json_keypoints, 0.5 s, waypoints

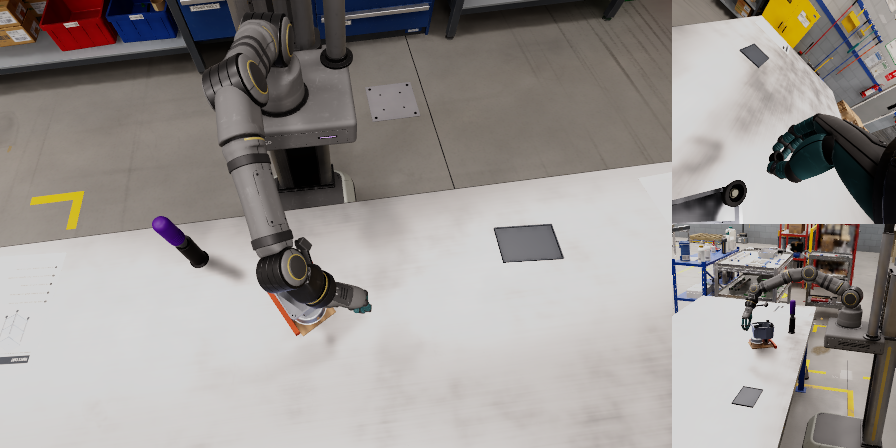R 607 125 138, 0 0 -100, 26 97 0, 12, tips 13 27 105, 20 52 105, 6 52 106. Base. Camera 801 108 870, -46 0 -89, 9 100 -4
{"arm": {"points": [607.4, 125.4, 258.1, 603.0, 109.5, 138.2, 611.3, 140.5, 138.1], "thumb": [13.0, 27.1, 105.1], "index": [20.3, 51.6, 105.2], "middle": [5.6, 51.9, 106.0]}, "base": [0.0, 0.0, 0.000]}

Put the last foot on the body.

{"arm": {"points": [629.0, 15.5, 278.1, 625.8, 5.2, 158.2, 633.1, 23.9, 158.0], "thumb": [13.2, 31.9, 104.1], "index": [20.2, 50.7, 104.8], "middle": [5.5, 49.3, 105.2]}, "base": [0.1, -0.4, 0.000]}
